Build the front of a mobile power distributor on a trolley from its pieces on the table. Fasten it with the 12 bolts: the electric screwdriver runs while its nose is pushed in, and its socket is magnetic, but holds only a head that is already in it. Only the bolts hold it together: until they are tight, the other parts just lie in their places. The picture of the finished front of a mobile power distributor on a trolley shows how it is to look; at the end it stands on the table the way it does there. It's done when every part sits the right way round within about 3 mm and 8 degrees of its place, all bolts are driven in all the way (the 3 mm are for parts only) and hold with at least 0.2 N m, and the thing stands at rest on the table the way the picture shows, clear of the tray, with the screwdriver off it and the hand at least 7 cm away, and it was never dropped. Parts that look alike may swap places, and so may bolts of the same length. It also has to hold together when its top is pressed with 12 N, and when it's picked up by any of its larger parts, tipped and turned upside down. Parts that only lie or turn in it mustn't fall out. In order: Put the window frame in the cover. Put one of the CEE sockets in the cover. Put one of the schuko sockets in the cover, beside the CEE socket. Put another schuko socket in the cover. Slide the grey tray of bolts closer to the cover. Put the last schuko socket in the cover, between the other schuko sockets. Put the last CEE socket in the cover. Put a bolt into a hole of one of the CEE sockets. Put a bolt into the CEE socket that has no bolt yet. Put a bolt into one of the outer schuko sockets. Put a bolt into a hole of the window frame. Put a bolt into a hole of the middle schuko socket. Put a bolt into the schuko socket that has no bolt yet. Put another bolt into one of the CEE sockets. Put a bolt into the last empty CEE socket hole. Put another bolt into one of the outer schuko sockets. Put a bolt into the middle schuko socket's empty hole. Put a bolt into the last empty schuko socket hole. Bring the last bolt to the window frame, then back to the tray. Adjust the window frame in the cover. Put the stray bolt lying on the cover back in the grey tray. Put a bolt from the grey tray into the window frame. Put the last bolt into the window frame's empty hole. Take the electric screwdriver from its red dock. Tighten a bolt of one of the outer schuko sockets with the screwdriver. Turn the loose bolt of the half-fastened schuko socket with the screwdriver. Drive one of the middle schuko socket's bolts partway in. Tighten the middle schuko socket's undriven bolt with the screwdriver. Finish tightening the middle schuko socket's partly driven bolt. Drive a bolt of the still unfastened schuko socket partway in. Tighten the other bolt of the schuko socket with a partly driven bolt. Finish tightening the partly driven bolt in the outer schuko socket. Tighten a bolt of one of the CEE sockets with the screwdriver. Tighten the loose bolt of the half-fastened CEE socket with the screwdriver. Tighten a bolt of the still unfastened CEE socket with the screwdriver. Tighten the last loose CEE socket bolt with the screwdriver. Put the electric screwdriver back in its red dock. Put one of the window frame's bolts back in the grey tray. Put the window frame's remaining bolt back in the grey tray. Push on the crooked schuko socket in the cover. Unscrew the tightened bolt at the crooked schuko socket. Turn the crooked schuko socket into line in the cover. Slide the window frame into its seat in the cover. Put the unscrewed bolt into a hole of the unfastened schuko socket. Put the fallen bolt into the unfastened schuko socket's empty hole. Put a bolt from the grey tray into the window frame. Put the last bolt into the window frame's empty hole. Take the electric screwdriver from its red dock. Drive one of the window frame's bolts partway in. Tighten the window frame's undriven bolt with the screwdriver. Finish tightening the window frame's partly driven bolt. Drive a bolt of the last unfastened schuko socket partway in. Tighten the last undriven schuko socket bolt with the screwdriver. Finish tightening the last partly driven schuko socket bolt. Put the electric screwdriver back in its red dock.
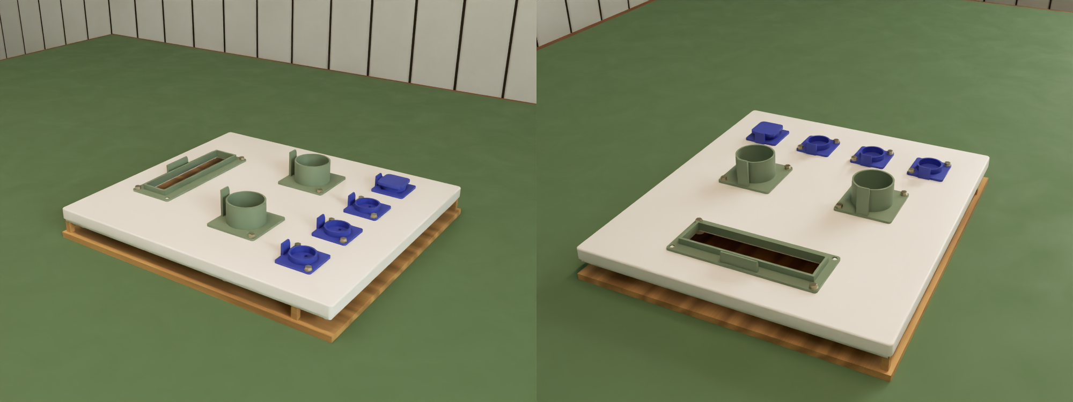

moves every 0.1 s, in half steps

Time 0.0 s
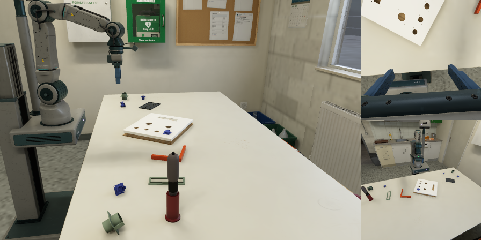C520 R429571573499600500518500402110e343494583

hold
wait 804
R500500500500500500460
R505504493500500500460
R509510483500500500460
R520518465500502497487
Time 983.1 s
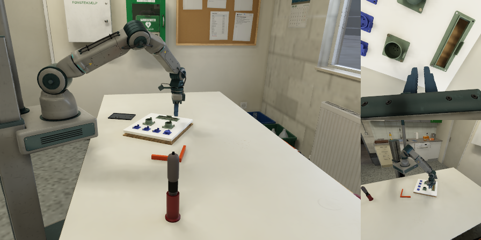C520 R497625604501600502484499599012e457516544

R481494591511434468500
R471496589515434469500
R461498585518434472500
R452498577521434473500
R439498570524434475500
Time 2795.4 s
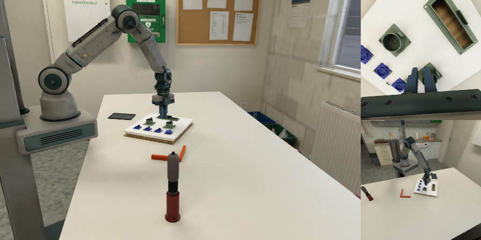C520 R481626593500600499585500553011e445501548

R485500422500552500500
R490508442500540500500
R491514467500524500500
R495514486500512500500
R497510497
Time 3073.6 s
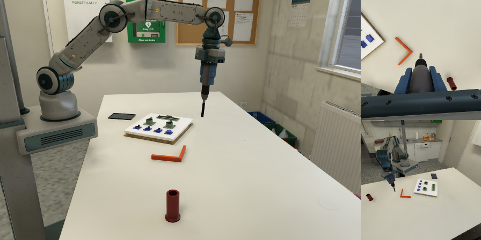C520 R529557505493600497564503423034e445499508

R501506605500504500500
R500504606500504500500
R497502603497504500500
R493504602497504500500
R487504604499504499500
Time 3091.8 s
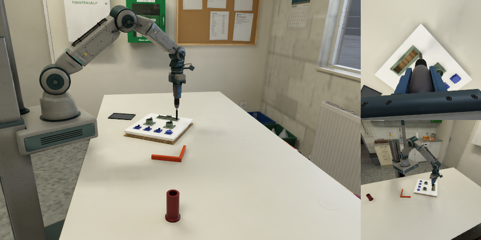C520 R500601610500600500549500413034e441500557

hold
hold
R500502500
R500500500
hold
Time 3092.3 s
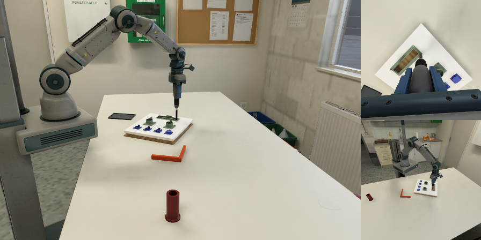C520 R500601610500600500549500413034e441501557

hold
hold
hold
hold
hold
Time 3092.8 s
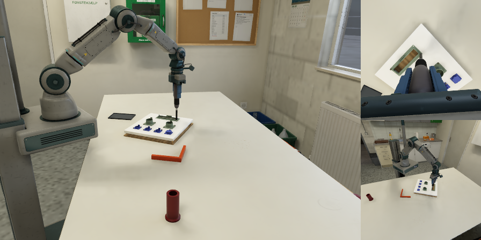C520 R500601610500600500549500413034e441500557

hold
hold
hold
hold
hold
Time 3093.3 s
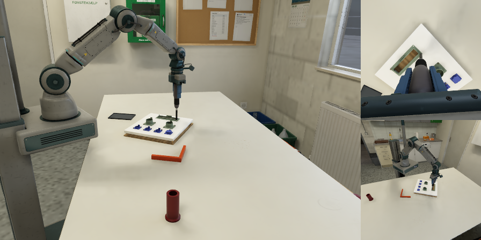C520 R500601610500600500549500413034e441500557

hold
hold
hold
hold
hold
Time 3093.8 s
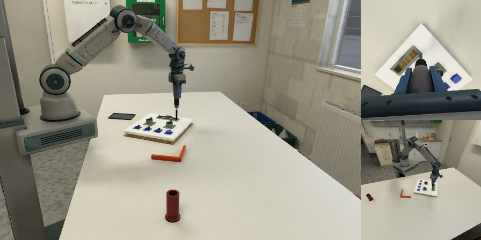C520 R500601610500600500549500413034e441500557

hold
hold
hold
hold
hold
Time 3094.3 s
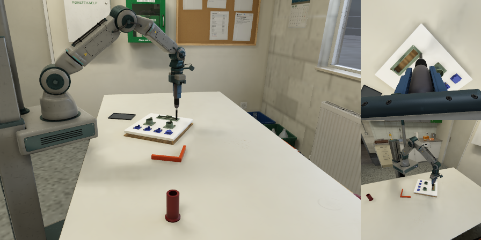C520 R500601610500600500549500413034e441500557

hold
hold
hold
R500498500
hold
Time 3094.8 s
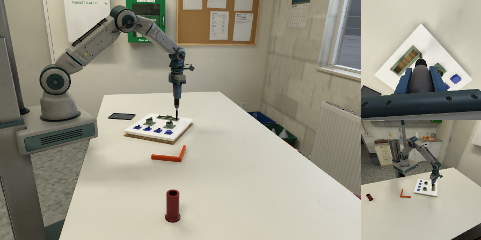C520 R500601610500600500549500413034e441501557

hold
hold
hold
hold
hold
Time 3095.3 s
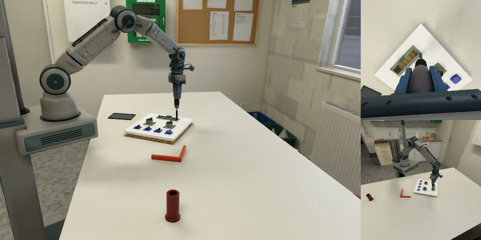C520 R500601610500600500549500413034e441501557

hold
hold
hold
R500500500
R500504500
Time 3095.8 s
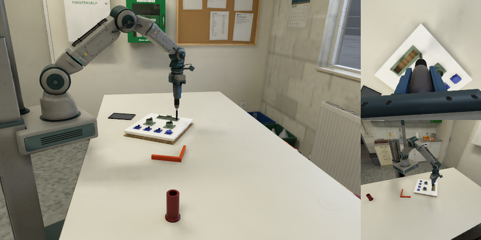C520 R500601610500600500549500413034e441501557

R500508500
R501510501
hold
R500508500
hold
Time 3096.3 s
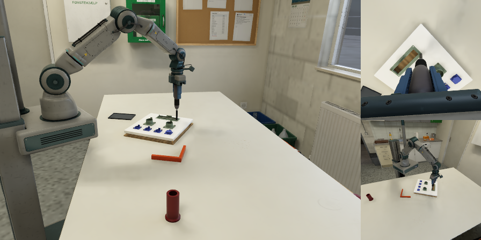C520 R500602610500600500549500413034e442501557

hold
hold
hold
hold
hold
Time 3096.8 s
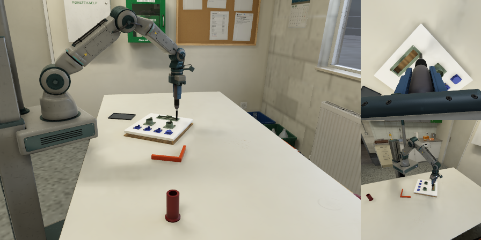C520 R500602610500600500549500413034e442501557

hold
hold
R500504500
R501502501
R501498501
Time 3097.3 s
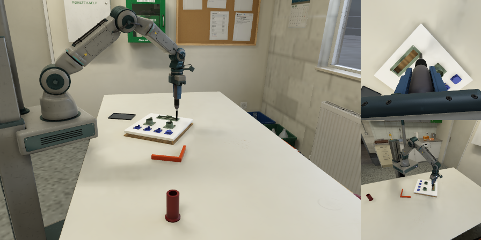C520 R500601610500600500549500413034e442501557

hold
hold
hold
hold
hold
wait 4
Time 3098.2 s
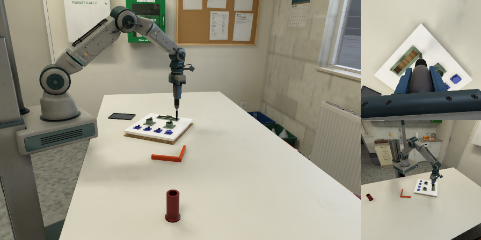C520 R500601610500600500549500413034e442501557

hold
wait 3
R501500499
R504500496503500500500
R507500490508500503500
R511500485514502506500
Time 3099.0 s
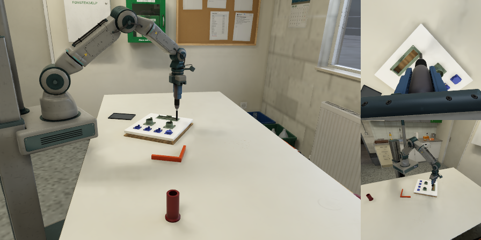C520 R501601609499600502549503413034e442501556

R514500479518502508500
R514502476518500508500
R515504475519500509500
R515506475519500509500
R516508477519500509500e528518444
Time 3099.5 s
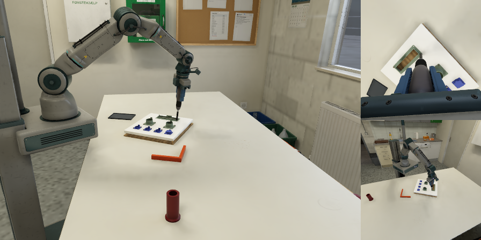C520 R504602603489597520547523415034e448503543

R515508478519500509500
R514510479518500508500
R512510483517500506500
R508506488513502505500
R506502492507502502500
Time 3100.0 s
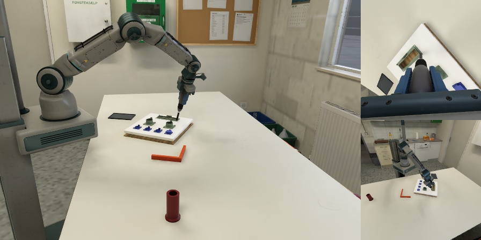C520 R507604598480591535544541420034e455509531

R504496496503500500500
R501490499501500499500
R500488500
hold
hold
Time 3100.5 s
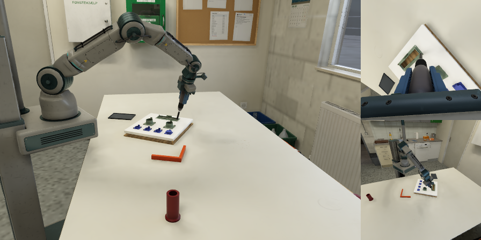C520 R507603598480591537544542421034e454509530

hold
hold
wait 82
R499492501
R497484503
R490478509499500499500
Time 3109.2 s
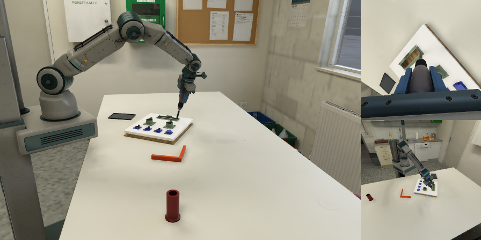C520 R507601598480591537544542420034e454508530

R478474520493500495500
R460472537488500492500
R447472552483500491500
R434478561479500489500
R427484568476500486500
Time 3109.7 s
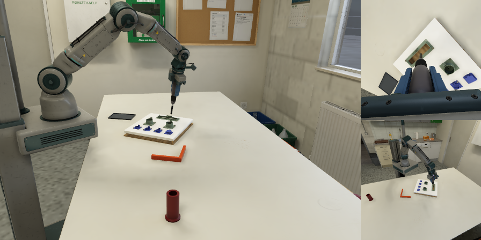C520 R496596608486596526546529416034e445498541

R425486575476500486500
R428484575475500488500
R434482570478500488500
R438482560481500488500
R452486545486500491500
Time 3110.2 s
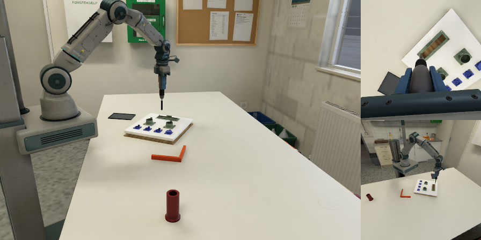C520 R477592628499600504548504413034e431492561

R468490530490500495500
R482496516494500497500
hold
R497498500
hold
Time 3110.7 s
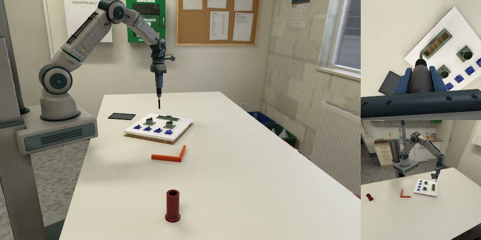C520 R474591631501600501548500412034e428492565

hold
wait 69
R500500500
R499512499
R499524499
R499532499
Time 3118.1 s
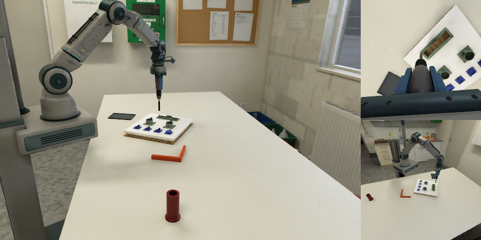C520 R473595631501600501548500412034e428493566

R500530500e514516503
R499522499
R499512499
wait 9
R500498500
hold
hold
hold
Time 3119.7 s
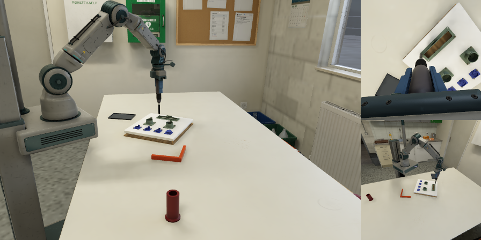C520 R473599631501600501548500412034e430495566

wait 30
R500500500
R500504500
R500506500499500501500
R500504500
R500502500
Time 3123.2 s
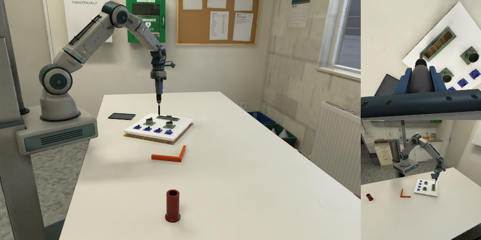C520 R473600631500600500548500412034e431496567

hold
hold
R501502499
hold
hold
R500502500
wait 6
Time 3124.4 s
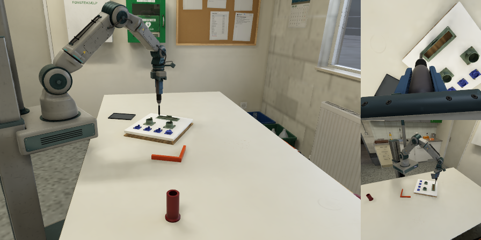C520 R473600631500600500548500412034e431496567

hold
hold
hold
hold
hold
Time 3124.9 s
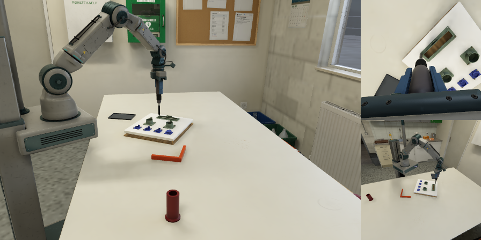C520 R473600631500600500548500412034e431496567

hold
hold
hold
hold
hold
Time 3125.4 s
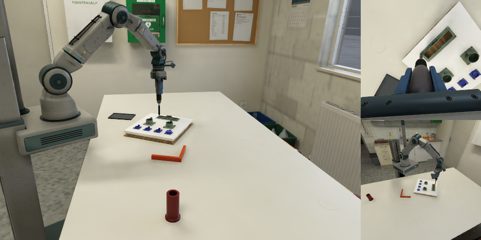C520 R473600631500600500548500412034e431496567

hold
hold
hold
hold
hold
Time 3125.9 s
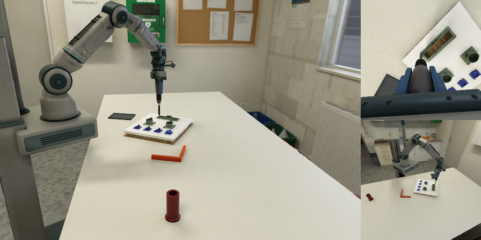C520 R473600631500600500548500412034e431496567

hold
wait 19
R500506500
R500508500
hold
hold
